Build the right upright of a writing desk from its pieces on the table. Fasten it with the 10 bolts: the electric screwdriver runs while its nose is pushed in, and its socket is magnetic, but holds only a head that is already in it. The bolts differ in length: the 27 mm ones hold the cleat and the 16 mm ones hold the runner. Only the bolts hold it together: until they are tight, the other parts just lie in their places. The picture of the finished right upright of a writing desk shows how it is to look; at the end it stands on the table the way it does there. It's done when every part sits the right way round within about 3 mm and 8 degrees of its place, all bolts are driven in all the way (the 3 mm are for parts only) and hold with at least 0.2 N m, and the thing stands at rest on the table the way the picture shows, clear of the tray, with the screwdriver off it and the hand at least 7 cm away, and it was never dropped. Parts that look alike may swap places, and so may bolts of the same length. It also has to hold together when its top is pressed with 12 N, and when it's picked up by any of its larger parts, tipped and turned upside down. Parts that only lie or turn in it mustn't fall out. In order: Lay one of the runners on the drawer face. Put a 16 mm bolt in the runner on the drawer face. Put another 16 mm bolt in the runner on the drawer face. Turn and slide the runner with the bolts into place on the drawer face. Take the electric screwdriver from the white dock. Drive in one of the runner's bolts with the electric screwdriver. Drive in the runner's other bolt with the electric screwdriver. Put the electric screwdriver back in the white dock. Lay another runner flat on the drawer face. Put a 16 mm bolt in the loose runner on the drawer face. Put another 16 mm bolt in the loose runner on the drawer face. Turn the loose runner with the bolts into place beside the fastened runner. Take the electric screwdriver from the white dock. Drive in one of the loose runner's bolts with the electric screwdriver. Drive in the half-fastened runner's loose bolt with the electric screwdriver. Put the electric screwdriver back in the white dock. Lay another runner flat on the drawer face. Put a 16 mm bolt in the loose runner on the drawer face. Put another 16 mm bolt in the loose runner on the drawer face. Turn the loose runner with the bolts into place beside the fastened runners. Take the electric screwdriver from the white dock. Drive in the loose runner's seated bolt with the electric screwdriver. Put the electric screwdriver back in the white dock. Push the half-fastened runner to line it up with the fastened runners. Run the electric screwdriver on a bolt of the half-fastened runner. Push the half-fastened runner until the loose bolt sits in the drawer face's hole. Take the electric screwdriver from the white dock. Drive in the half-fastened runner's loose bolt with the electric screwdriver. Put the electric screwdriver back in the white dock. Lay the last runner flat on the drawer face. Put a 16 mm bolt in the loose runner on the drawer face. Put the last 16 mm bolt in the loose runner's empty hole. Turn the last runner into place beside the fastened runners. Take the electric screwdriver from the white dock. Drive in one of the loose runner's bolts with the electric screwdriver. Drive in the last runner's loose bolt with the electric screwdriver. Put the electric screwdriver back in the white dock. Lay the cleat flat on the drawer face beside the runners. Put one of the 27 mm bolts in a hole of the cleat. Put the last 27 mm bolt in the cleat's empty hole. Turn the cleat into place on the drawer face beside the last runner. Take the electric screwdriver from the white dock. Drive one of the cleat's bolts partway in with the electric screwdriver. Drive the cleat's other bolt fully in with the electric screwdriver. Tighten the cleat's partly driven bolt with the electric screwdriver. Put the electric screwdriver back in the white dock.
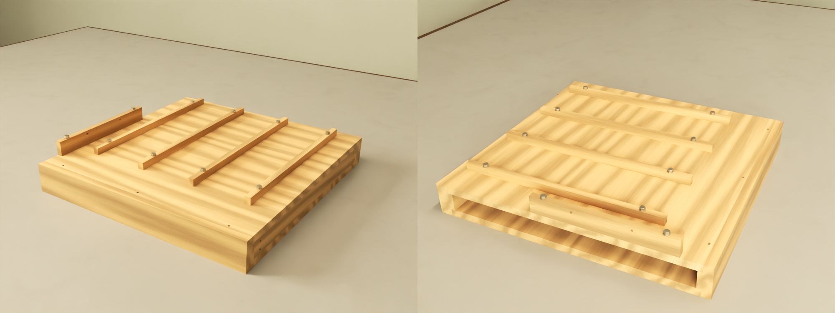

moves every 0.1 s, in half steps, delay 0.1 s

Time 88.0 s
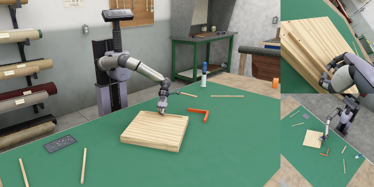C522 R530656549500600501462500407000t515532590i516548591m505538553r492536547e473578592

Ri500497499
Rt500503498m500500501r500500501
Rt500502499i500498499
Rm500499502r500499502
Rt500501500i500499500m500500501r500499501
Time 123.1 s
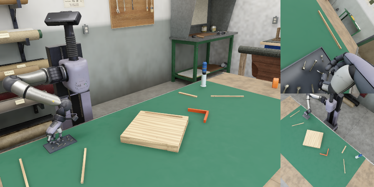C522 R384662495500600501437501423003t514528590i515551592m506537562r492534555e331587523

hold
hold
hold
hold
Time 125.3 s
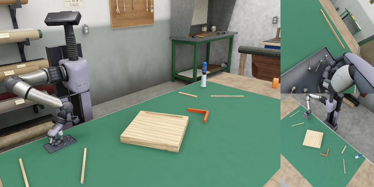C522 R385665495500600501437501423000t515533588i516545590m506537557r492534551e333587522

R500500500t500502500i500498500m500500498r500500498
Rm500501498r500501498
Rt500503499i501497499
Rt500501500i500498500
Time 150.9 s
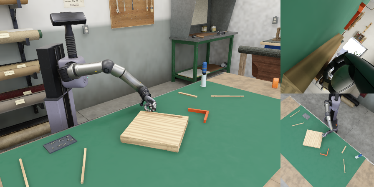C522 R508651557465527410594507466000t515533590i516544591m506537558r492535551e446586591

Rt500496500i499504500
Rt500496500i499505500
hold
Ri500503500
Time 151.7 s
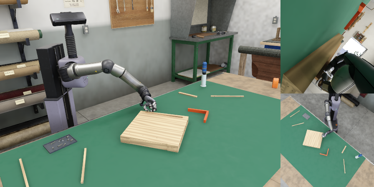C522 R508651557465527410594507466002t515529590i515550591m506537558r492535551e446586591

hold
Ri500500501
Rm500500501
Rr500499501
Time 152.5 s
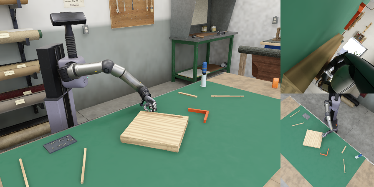C522 R508651557465527410594507466003t515528590i515551592m506537560r492534553e446586591

R503476514525502485500m500500501r500500501
R501472505537502481500i500501500m499500502r500500502
R498472496545504476500
R495472492549504473500
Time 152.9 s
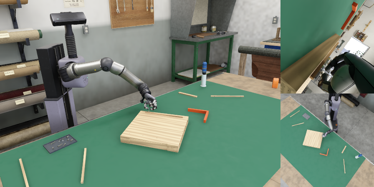C522 R508649558467539414594505466002t515528590i515550592m506537561r492534554e444581589

R495474490548504475500m500500501r500500501
R495478490544504477500e463460433
R497484493533502485500
R497490498520502491500
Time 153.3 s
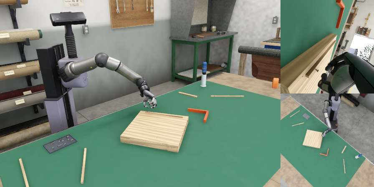C522 R508646557472564428594501465003t515528590i515551592m505536562r492534555e439572579

hold
R499496502
R499496502
hold
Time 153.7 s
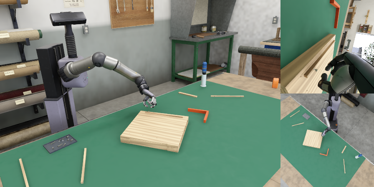C522 R508646557474571434593501465003t515528590i515551592m505536562r492534555e437571575

hold
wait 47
Re496512484
Re493526465
Re491540453
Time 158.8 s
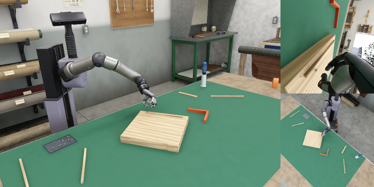C522 R508645557474571434593501465003t515528590i515551592m505536562r492534555e437571575

Re490546447
Re490552450
Re490554454
Re490550462
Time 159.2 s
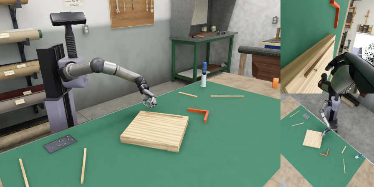C522 R508645557474571434594501465003t515528590i515551592m505536562r492534555e435578567

hold
hold
hold
R499498502
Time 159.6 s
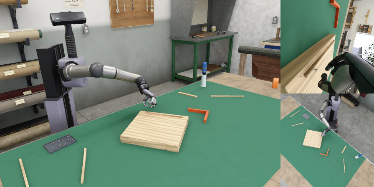C522 R508645557474571434593501465003t515528590i515551592m505536562r492534555e434584563

hold
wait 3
R488498497501498498500
R464498483505498499500
R436496466511496497500
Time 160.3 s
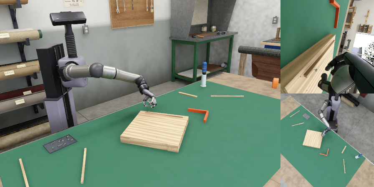C522 R508645557475571434594501465003t515528590i515551592m505536562r492534555e434584562

R409492450514496497500e410486409
R393492438516494496500
R384492433519494495500
R382494432521494496500
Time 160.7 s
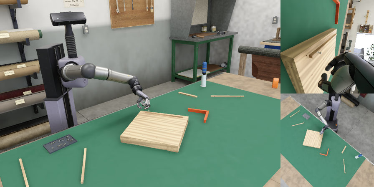C522 R496645550477575438594501467003t515528590i515551592m505536562r492534555e423582550

R381494433521494496500
R380494432521494496500
R381496431522494495500
R380496428522494495500
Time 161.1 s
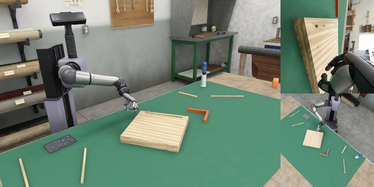C522 R478644538482582446596502471003t515528590i515551592m505536562r492534555e399585536

R382498429521494496500
R382498429521492496500e334626512
R383496430519494495500
R380496428519494495500
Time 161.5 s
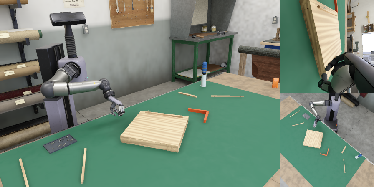C522 R460644527486589456597503475003t515528590i515551592m505536562r492534555e371602532

R380494428519494495500
R380496428518494497500
R383498427518494497500
R383498427518494497500e430548558
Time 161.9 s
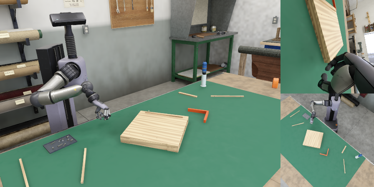C522 R441643516490593466598503479003t515528590i515551592m505536562r492534555e350617539

R382498429519494495500
R380498428521494496500
R379498430521492496500e467522536
R380498428521492496500
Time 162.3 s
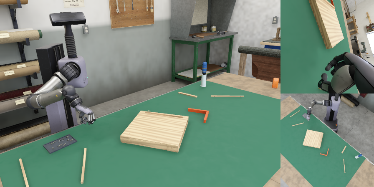C522 R423643505493597476598502482003t515528590i515551592m505536562r492534555e340624548

R381498431519492495500
R381498431519494495500
R382496432519494495500e498492496
R387500432519494495500
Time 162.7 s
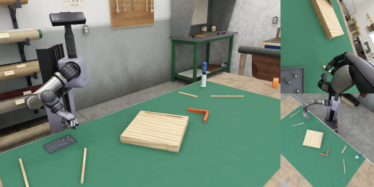C522 R404643493497599487599502487003t515528590i515551592m505536562r492534555e336625552

R389512433519494495500
R404536442515494498500
R433566460511496497500e515500490
R463584480
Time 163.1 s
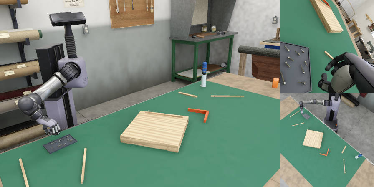C522 R386645483500600497600500490003t515528590i515551592m505536562r492534555e337623549

R484582492
R494562499
R500536500
hold
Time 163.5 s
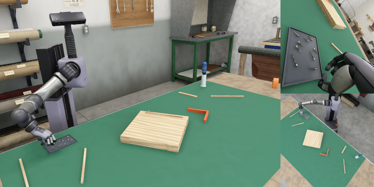C522 R381657480501600500600499491003t515528590i515551592m505536562r492534555e338625550

hold
hold
hold
hold
hold
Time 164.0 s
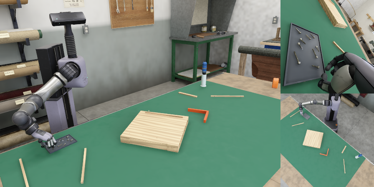C522 R381660480500600499600500491003t515528590i515551592m505536562r492534555e339625550

R501498503
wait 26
R505502508501498503500
R509506520501494503500
R514512527501490503500
R516516528500490500500e498518511
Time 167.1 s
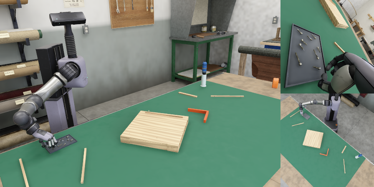C522 R382660482499600500600501493003t515528590i515551592m505536562r492534555e338626550

R514518523500492500500
R511518516
R507514509
hold
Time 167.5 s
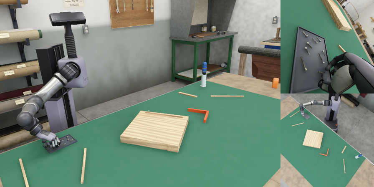C522 R383663485499600500600501497003t515528590i515551592m505536562r492534555e338628552

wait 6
R502500501
hold
hold
R501502503
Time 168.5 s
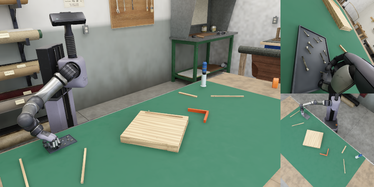C522 R384664485499600500600501497003t515528590i515551592m505536562r492534555e338628552

hold
Ri500499500
R502500501t500503499i500497499m500500499r500500499
R502502501t500504498i500495498m500500497r500500497
Rt500506497i501494497
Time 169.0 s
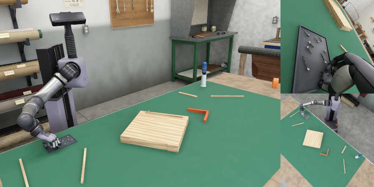C522 R383665485499600500600501497002t515529590i515550592m505536562r492534555e338629552

Rt500505498m500500497
Rt500504499m500500497r500500498
Ri500497500r500500498
Rt500503499i500497499m500500497r500500498
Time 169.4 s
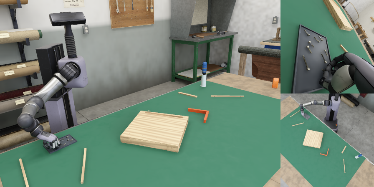C522 R384665485499600500600501497000t515534588i516546589m505536558r492534552e338629552

R502500501i501496499r500500498
R502502501t501504499i501496498m500500498r500500498
Rm500500498r500500498
R501500503r500501498
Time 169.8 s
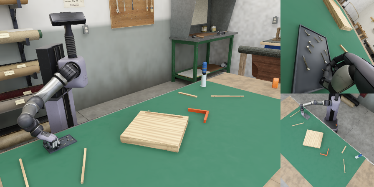C522 R384665485499600500600501497000t515534589i516545590m505537555r492534549e338629552

Rm500501498
Rt500502500i500498499m500501500
Rr500501501
Rm500500502
hold
Rm500500502r500500501
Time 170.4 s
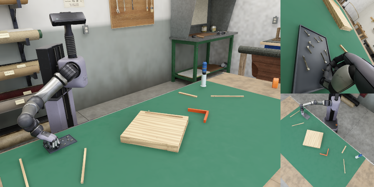C522 R383665485499600500600501497000t515534589i516546590m505537554r492536549e338629552

hold
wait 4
Re451334473
hold
Ri501497498
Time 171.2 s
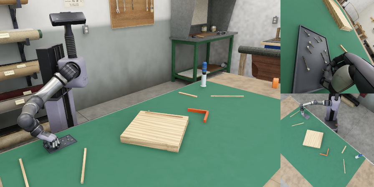C522 R384665485500600500600500498000t515534589i516546591m505537556r492535550e336627552

Rt501503498i501496498
Rt501504498i501495498m500500499r500500499
Rm500500498
R502502501500500500500r500501498
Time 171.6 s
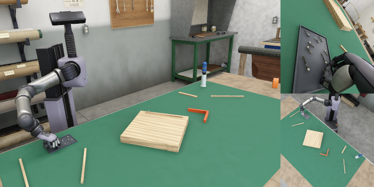C522 R384665485499600500600501497000t515534589i516546590m505537556r492535549e331608549

Rm500500498
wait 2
Rt500503499i500497498
Rt500502500i500497499
R500498500t500501500i500498499m500500501
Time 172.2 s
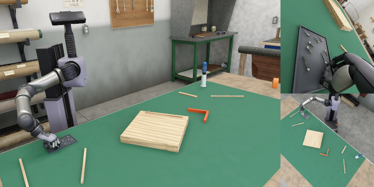C522 R384665485500600500600500497000t515534589i516545591m505537553r492536547e331608549

R500496500r500499501
R502488501m500500502
R502480501t500501500i500499500m500500502r500499502
R502472504m500500502
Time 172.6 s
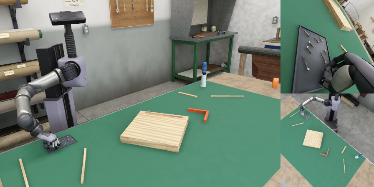C522 R383664485499600500600501497000t515534590i516545591m505537554r492536548e331607549

R501470503m500500502r500499502
R503476502
hold
Rm500500501r500500501
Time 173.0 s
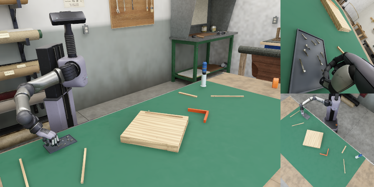C522 R384660485499600500600501497000t515534590i516546591m505537556r492535550e331606550

hold
R501498503
hold
hold
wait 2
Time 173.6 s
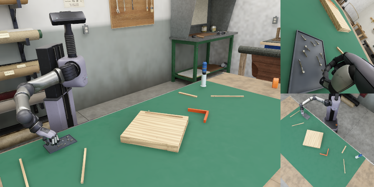C522 R384660485499600500600501497000t515534590i516546591m505537558r492535551e330605550

Rm500500501
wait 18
R502490501
R502462501
R507432504
R522408511
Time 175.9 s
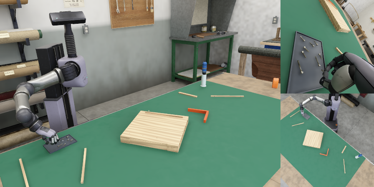C522 R384657485499600500600501497000t515534590i516546591m505537558r492535551e330605550

R543408521497502501500
R580432530495506501500e502476497
R612462539492508502500
R631484546492510502500
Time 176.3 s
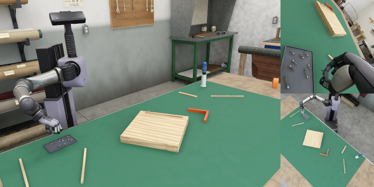C522 R391644488499600498600501496000t515534590i516546591m505537558r492535551e329600550

R638494550490510501500
R636494556490510501500
R635494558491510499500
R635494558491510499500
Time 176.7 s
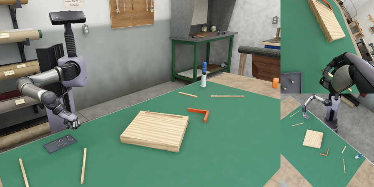C522 R412643495497600493599502490000t515534590i516546591m505537558r492535551e333596547

R638496557491510499500
R638498557490508501500
R637498559490508501500
R636500561490510501500
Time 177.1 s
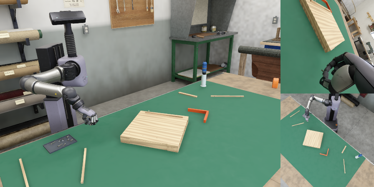C522 R433643504496599489599503485000t515534590i516546591m505537558r492535551e342592540

R636502561491510499500
R636502561491510499500
R635500558491510499500
R634500557490510501500
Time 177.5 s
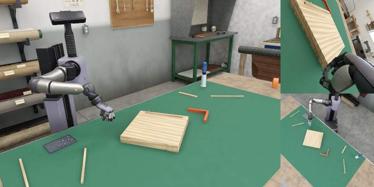C522 R455643513494599484598502480000t515534590i516545591m505537558r492535551e358593534

R632500556490510501500
R634496557488510500500
R633494559488510500500e639522509
R634492560488510500500
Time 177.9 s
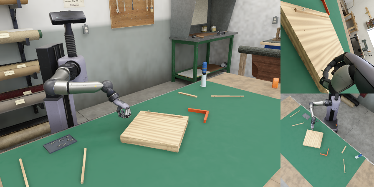C522 R475643521492598480597502474000t515534590i516545591m505537558r492535551e378596531

R634492560490510501500
R636492556490510501500
R631492553490510501500e642510560
R622496550490510501500
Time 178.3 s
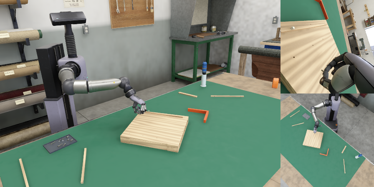C522 R497642529490596475595502469000t515534590i516545591m505537558r492535551e401598535

R601498542491508499500
R564498529
R532498517
hold
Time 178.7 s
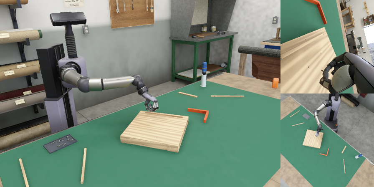C522 R512642535489595472594501465000t515534590i516545591m505537558r492535551e419599545

hold
hold
hold
hold
B508501500
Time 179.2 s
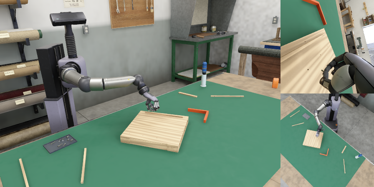C522 R513642536489595471594500465000t515534590i516545591m505537558r492535551e421599546

B521503500
B536505500
B548507500
B554508499
